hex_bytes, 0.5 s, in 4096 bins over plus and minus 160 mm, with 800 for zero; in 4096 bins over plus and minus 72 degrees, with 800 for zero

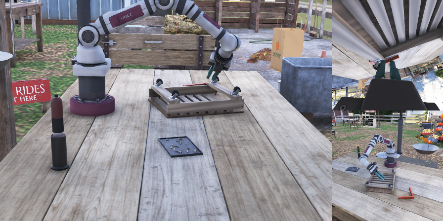R 192 363 1747, -19 67 72, -95 -32 5, 10. Camera 475, 1 28 96, 100 -2 0

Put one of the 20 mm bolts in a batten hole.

B125D3444A5F5248E7DE7
